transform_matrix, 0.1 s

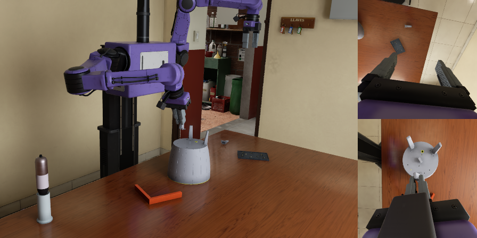R 466 -218 254, -8 42 -90, 97 23 3, 10. L 405 427 522, 0 0 -100, 1 100 0, 94. Base. Camera 1288 -1297 619, -59 77 -26, 79 62 4
right matrix: -0.220 0.973 -0.076 0.466 0.876 0.231 0.422 -0.218 0.428 0.026 -0.903 0.254; gripper: 0.010
left matrix: -1.000 0.005 -0.001 0.405 0.005 1.000 0.002 0.427 0.001 0.002 -1.000 0.522; gripper: 0.094
base: 0.000 0.000 0.000

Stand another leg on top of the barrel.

right matrix: -0.380 0.909 -0.171 0.446 0.774 0.413 0.480 -0.208 0.507 0.050 -0.861 0.248; gripper: 0.008
